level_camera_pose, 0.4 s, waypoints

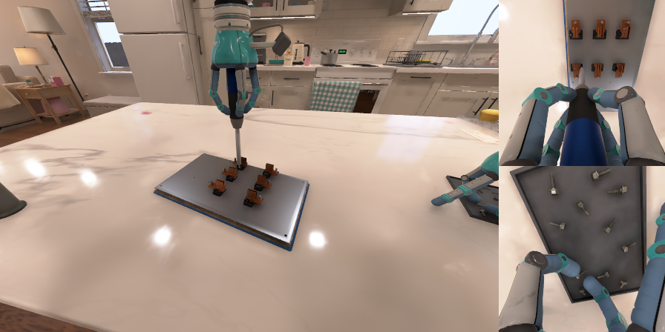R 476 260 238, 0 100 0, -2 0 -100, 11, tips 0 -12 111, 96 0 108, 0 12 111, -93 0 111. L -26 95 356, 1 100 -2, 33 -2 -94, 23, tips 0 19 122, 18 0 122, 0 -18 121, -19 0 121. Base. Camera 264, 0 56 83, 100 0 0
R619565309500600500498500400011t500500500i500500500m500500500r500500500 L493524339501600498533498406023t500500500i500500500m500500500r500500500 B500500500

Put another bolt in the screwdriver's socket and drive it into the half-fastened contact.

R619565309500600500498500400012i501500500m500501500r497500497 L493524339501600498533498406008t500474484i463502469m499537468r538502466
